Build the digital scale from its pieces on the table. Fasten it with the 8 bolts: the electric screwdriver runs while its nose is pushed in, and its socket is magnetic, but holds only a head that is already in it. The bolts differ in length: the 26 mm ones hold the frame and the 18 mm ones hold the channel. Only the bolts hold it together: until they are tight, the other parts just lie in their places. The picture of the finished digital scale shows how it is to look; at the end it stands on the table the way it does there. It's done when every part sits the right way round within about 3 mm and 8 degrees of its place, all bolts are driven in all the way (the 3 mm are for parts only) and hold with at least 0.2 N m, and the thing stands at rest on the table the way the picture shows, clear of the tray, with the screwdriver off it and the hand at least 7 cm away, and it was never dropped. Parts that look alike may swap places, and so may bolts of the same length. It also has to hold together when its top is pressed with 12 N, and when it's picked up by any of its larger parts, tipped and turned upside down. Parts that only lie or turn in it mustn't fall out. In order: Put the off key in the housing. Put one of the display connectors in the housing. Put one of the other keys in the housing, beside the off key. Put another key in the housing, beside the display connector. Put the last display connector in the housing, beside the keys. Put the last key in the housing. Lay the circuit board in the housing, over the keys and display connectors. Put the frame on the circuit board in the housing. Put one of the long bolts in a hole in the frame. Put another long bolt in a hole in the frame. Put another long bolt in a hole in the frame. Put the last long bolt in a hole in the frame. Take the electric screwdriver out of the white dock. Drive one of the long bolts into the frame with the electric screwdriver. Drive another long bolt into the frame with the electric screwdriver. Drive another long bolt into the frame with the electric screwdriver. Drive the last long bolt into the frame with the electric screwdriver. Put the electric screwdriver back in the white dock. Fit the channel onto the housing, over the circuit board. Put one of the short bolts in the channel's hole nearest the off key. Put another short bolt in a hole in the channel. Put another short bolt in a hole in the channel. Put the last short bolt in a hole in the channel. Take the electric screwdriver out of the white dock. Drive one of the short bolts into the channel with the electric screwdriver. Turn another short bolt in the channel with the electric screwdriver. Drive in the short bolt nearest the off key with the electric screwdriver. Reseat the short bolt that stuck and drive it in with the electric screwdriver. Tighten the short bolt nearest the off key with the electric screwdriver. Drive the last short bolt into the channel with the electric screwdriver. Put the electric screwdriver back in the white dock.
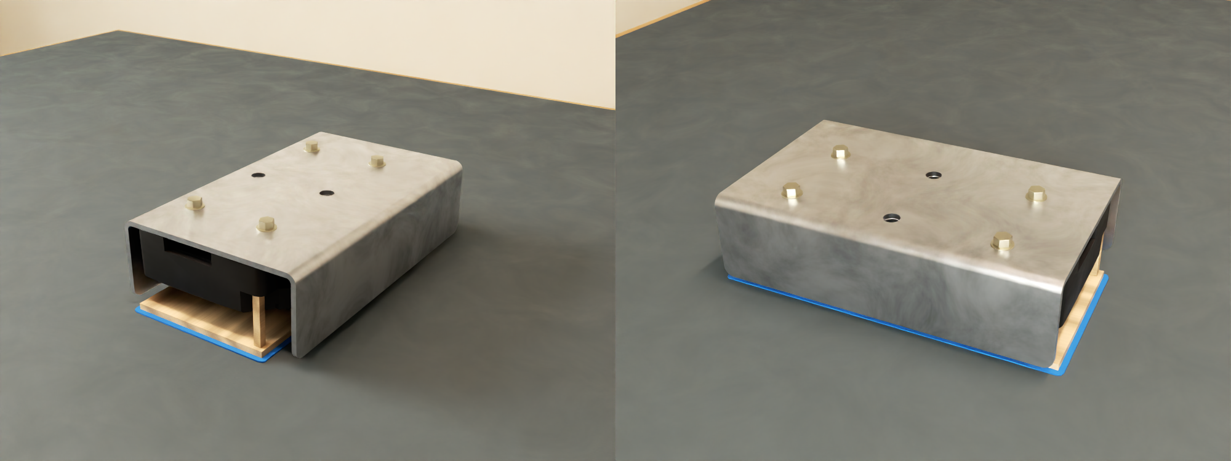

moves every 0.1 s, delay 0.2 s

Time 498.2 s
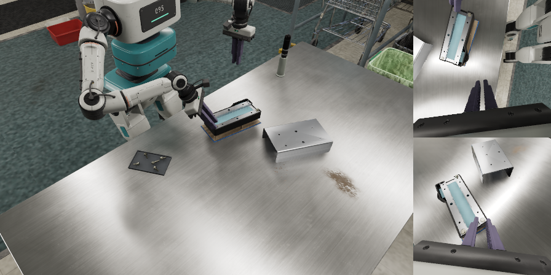C545 R512726497553584506490514401022e409671459 L535697568501600499415501552010e545654639

R493478497501502500500
R490475497504504500500
R484478493508509501500
R478485487514515501500
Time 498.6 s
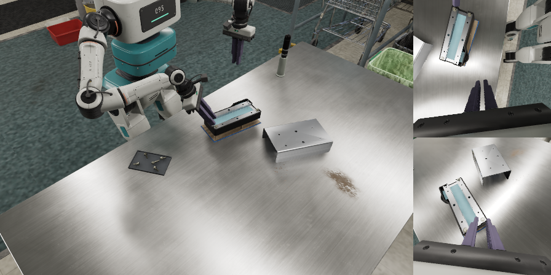C545 R509718497554584506488515402022e406667457 L535697568501600499415501552010e545654639

R473496483520521501500
R469507481525525502500
R466513478527528503500
R465514476528529504500
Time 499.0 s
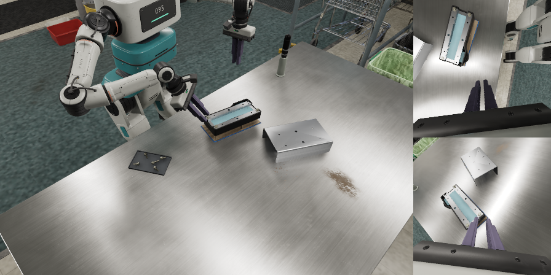C545 R498714491555583513463538415022e389663457 L535697568501600499415501552010e545654639

R464515476529529505500
R465516476529529506500
R465516477529528507500
R464516479529527508500
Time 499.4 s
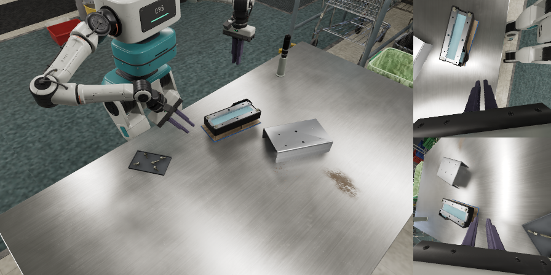C545 R483721480557579523431562462022e369654460 L535697568501600499415501552010e545654639

R464516479530527509500
R464515478530527510500
R465515477530526511500
R464515477530525512500
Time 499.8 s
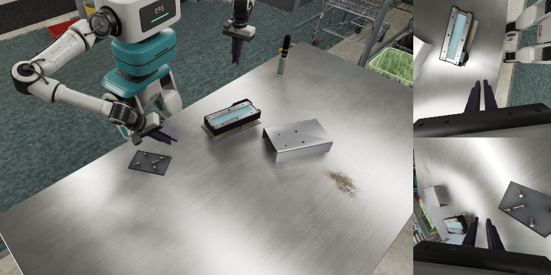C545 R467728470559573533420555523022e360645463 L535697568501600499415501552010e545654639

R466515479528523512500
R471512482525520511500
R478509486519515509500
R485506490513510506500
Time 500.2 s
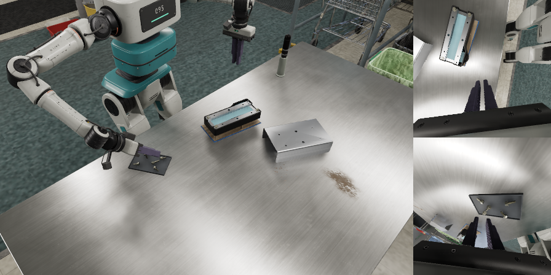C545 R451734460561568542430520569022e359645464 L535697568501600499415501552010e545654639

R492504494507505504500
R497501497503502502500
R500500499
hold
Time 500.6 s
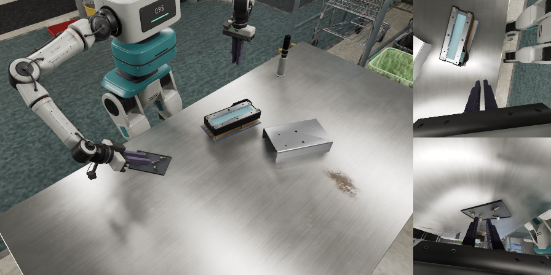C545 R446736456561565545439501580022e359646464 L535697568501600499415501552010e545654639

hold
hold
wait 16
R501500501500501500500
R503502502500504500500
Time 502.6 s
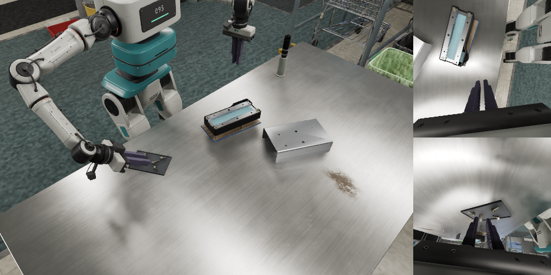C545 R446736456561565545440501580022e359647464 L535697568501600499415501552010e545654639

R505504503500507500500
R508507505500508500500
R511511507500508500500
R511512507500505500500
